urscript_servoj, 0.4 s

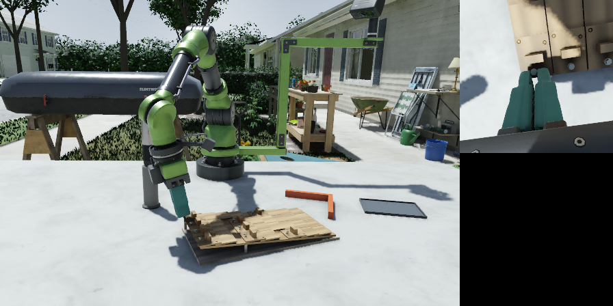R joints 13 41 -2 84 -8 73 29, 461 -81 60, -8 19 -98, 94 34 -1, 6. Camera 1157 4 359, -97 2 -24, 2 100 1
servoj([0.2344, 0.7179, -0.0272, 1.4735, -0.1442, 1.2762, 0.4975])
rq_move(238)

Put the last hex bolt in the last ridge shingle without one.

servoj([0.2361, 0.7353, -0.0268, 1.4678, -0.1384, 1.2621, 0.4980])
rq_move(237)
